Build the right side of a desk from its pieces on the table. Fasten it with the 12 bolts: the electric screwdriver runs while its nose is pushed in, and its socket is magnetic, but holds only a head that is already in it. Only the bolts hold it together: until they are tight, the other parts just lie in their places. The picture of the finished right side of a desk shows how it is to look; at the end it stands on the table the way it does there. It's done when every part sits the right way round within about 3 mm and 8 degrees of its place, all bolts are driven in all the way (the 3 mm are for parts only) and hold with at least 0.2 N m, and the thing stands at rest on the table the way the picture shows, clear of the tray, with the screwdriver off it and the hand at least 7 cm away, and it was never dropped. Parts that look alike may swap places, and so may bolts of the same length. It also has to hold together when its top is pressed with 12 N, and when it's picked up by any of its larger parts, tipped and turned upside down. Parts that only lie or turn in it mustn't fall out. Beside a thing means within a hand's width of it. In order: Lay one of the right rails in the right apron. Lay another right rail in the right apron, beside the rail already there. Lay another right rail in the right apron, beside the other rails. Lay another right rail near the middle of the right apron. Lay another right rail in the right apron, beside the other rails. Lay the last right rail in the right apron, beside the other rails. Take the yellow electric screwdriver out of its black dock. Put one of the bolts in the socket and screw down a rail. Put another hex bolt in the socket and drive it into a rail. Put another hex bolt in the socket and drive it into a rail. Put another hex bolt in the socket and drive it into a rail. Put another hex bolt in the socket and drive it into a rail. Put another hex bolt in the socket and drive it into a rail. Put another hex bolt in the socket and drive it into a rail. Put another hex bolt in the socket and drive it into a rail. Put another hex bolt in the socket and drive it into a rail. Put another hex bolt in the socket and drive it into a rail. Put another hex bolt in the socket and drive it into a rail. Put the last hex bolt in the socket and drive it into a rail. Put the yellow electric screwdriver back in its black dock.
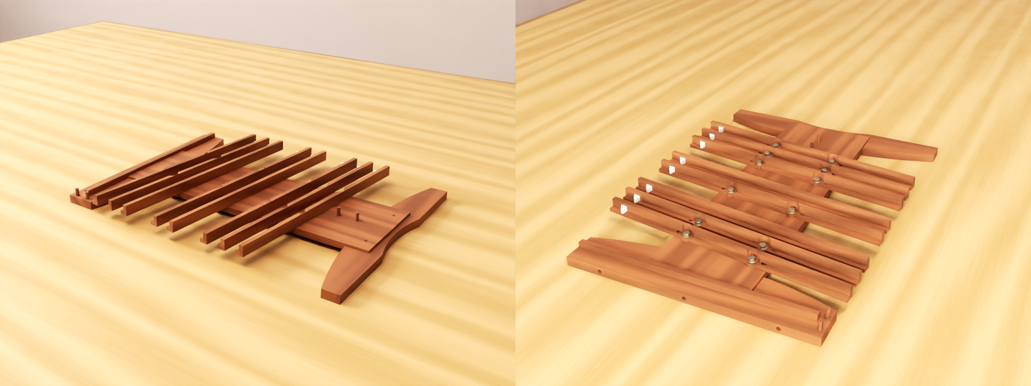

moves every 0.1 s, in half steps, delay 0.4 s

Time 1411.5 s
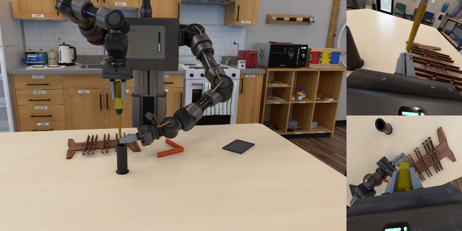C515 R449561534501600500401501516029e397470562 L448605532406522474474500597002e557557583

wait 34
R498498501
R493502498500490500500
R490504494500482500500
R490506494500478500500
R493504496500476500500
R495504497500476500500
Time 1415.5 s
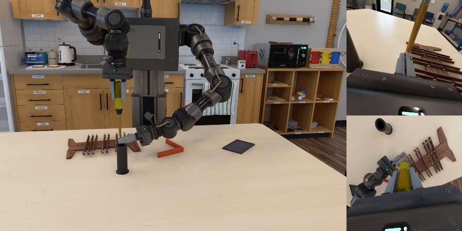C515 R449562534501600500401501514029e397470562 L447605532406522474474500596002e557557583

R498502499500478500500
R498502501498480501500
R498502501498484501500
R498502501500490500500
R500502500500492500500
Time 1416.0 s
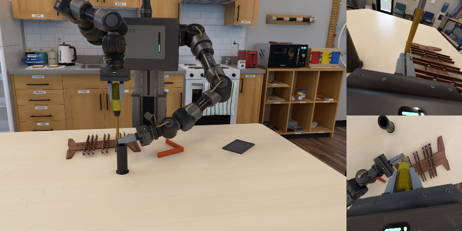C515 R447563533501600500400501495029e396470562 L447605532406522474474500596002e557557583

R502502499500490500500
R504500501500488500500
R503500503500486500500
R499500504500488500500
R495500504500500500500 L500496500
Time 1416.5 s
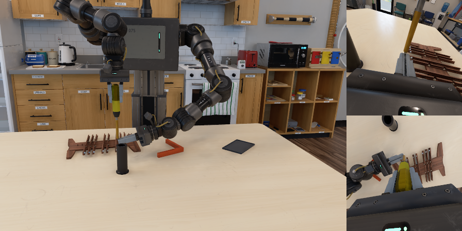C515 R447564533501600499402501483029e396470562 L447606532406522474474500596002e557557583

R494502502500514500500
R498502499501524502500
R499502498501526502500
R502502499501520502500 L502496501499500502500
R500502500501510502500
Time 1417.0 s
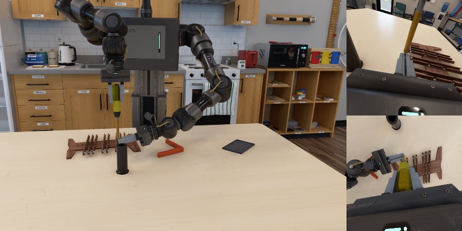C515 R447564533502600499402501478029e395470562 L447605532406522474474500597002e557556583

R498500501499498502500
R498500501499488502500 L500496500
R498500501499486502500
R498502501499488502500
hold
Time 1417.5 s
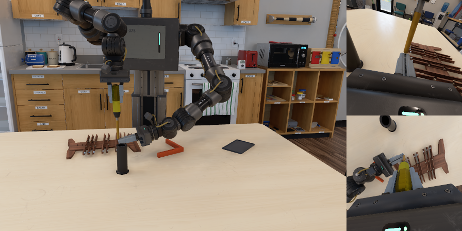C515 R447564533502600500400502493029e396471562 L448606532406522474474500597002e557557583

hold
hold
hold
hold
hold
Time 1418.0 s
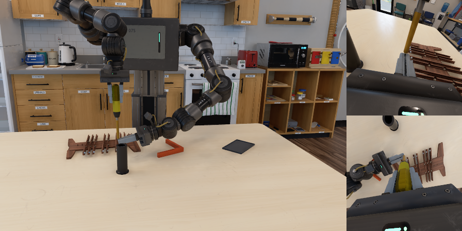C515 R447564533502600500401502485029e396471562 L447606532406522474474500597002e557557583

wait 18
R498502501499510502500
R498502501501522502500e506500500
R498502501501530502500
R498500501499532502500
R499500502499532502500
R499502504501532502500
R501502504501532502500
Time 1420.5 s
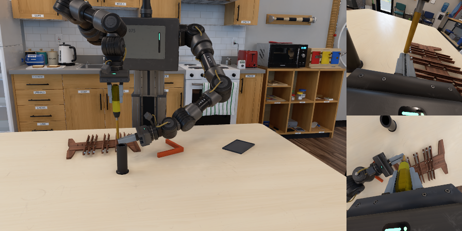C515 R447564533502600500400502497029e396471562 L447606532406522474474500597002e557557583

R503500503501534502500
R504500501501534502500
R504500501501532502500
R502500499501532502500
R498498499501532502500
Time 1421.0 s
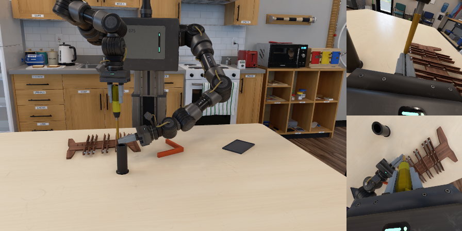C515 R447564533501600499404502526029e395473561 L447605532406521475474500597001e557557583

R496498499500532500500
R496498501500532500500
R497500503501532502500e504496501
R499500502501532502500e509486504
R501498502501532502500
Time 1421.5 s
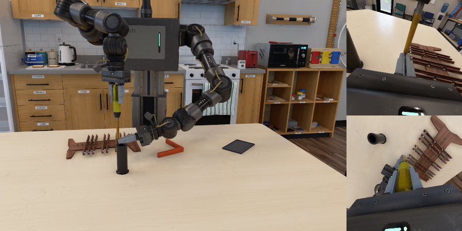C515 R447564533501600499415501553029e395475561 L447605532406521474474500597002e557557583

R501498504501532502500
R501498502501532502500
R500500500502530501500
R498500501502510501500
R499498502501484502500e507490502
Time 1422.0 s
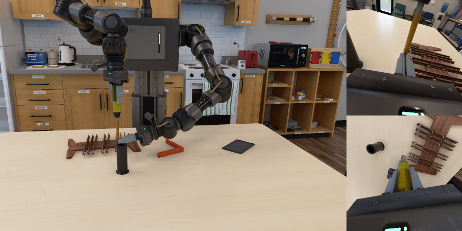C515 R447564533501600499434502575029e395474561 L447605532406521475474500597002e557557583

R499498502501476502500
hold
R499498502
hold
hold
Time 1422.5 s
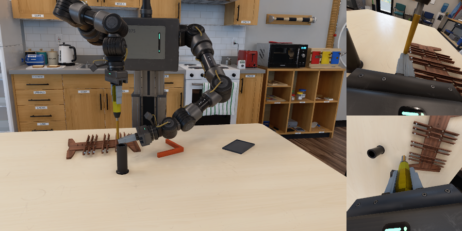C515 R447564533501600499436501577029e395474561 L447605532406521475474500597001e557557583

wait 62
L500500500500500500515
L500500500500500500508
hold
hold
hold
hold
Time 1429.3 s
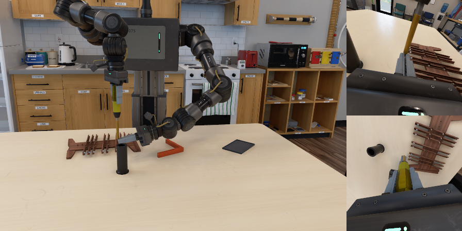C515 R447565533501600499435501576029e395474561 L447605532406521475474500597005e557557583

hold
hold
L501500502
R496490501 L505500505499502498500
R492482502 L508500512501504496500
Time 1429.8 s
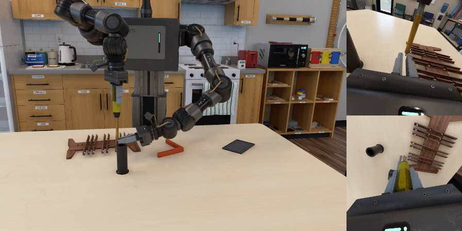C515 R447565533500600500435500576029e396474561 L447605532406521475474500597010e557557583

R490472509 L506500523500510492500
R489466520500498500500 L497502536499518488500
R486462541e473464514 L485504545498526484500
R487464559500496500500e472450520 L478510556498534478500
R494474576 L473510561498538478500
R501484587502496499500e482474511 L472506564496542478490
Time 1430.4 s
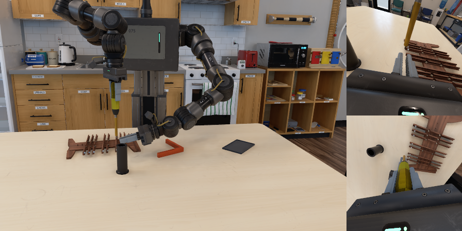C515 R445560535500600500434500576029e393471562 L448606536405526481481502598010e559554582

R506506592502496499500 L472508564498542478500
R506524592502496499500 L471506560498542478500
R504544592502496501500 L473508559499542480500
R502552584502496501500e517528487 L474508557499542482500
R502556574502496499500 L480510549500536484500
